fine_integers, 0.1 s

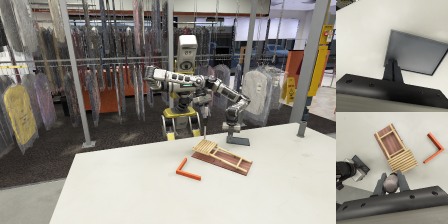R 474 -3 229, 35 17 -92, 42 -91 -1, 28. L 443 193 15, 0 0 -100, 52 86 0, 2. Base. Camera 1436 -471 630, -92 22 -34, 24 97 -2
47393,-321,22926,-29193,-6474,-5973,2754,44303,19259,1500,8421,30242,29,198,0,0,0

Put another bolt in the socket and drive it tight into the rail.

47409,-322,22824,-29219,-6481,-5926,31,44306,19279,1800,7890,30379,-244,286,1,2,3
